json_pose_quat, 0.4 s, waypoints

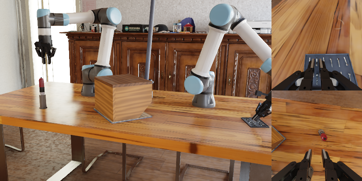R 479 -482 302, 0 0 -100, 11 -99 0, 27. L 361 724 45, 18 -59 -79, -96 -29 0, 11. Camera 1868 602 491, -92 -33 -22, -34 94 0
{"right": {"position": [0.479, -0.482, 0.302], "rotation": [0.000, -0.998, -0.057, -0.002], "gripper": 0.027}, "left": {"position": [0.361, 0.724, 0.045], "rotation": [0.192, 0.761, -0.562, 0.261], "gripper": 0.011}}

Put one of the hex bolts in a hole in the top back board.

{"right": {"rotation": [0.002, -0.998, -0.058, -0.001]}, "left": {"position": [0.361, 0.724, 0.029]}}
